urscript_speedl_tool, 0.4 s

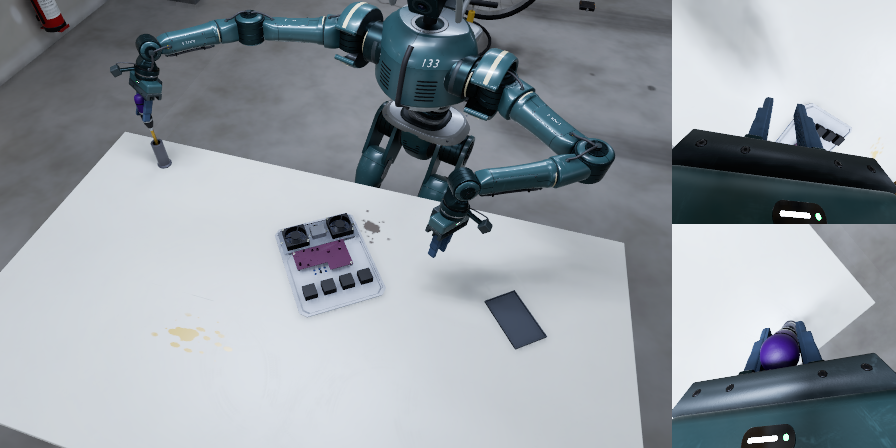R -594 921 1161, -30 91 -27, -68 0 74, 32. L 262 983 697, -14 97 -18, -75 -22 -62, 30. Base. Camera 1136, 0 78 62, 100 0 0

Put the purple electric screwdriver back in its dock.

speedl(in_tool([-0.051, -0.001, 0.112, 0.00, 0.00, 0.00]), a=5) # right
rq_move(255) # right
speedl(in_tool([0.000, 0.000, 0.000, 0.00, 0.00, 0.00]), a=5) # left
rq_move(186) # left
set_base([0.000, 0.000, 0.000])
